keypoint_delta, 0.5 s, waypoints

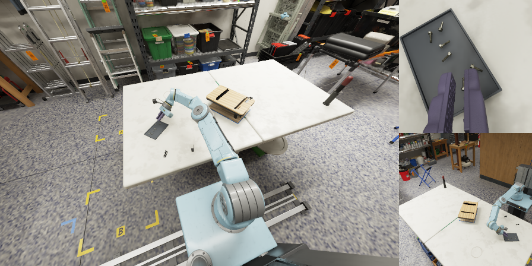R -281 649 647, -61 57 -55, -67 0 74, 11. Base. Camera 706, 0 78 62, 100 0 0

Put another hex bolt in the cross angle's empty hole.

R501500500500500501500499501 B500497500
